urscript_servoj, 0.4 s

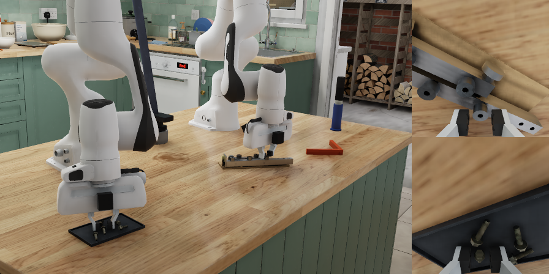R joints -36 27 3 148 16 -4 -17, 428 -632 777, 15 -10 -98, 54 84 0, 20. L joints 49 27 -8 131 11 22 21, 466 31 806, -1 0 -100, 17 98 0, 24. Camera 1260 -1361 1295, -58 77 -27, 79 61 3
servoj([-0.6339, 0.4635, 0.0498, 2.5752, 0.2822, -0.0728, -0.3012]) # right
rq_move(192) # right
servoj([0.8471, 0.4714, -0.1449, 2.2943, 0.1874, 0.3850, 0.3686]) # left
rq_move(179) # left

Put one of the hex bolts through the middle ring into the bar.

servoj([-0.6367, 0.4650, 0.0510, 2.5747, 0.2815, -0.0744, -0.3024]) # right
rq_move(255) # right
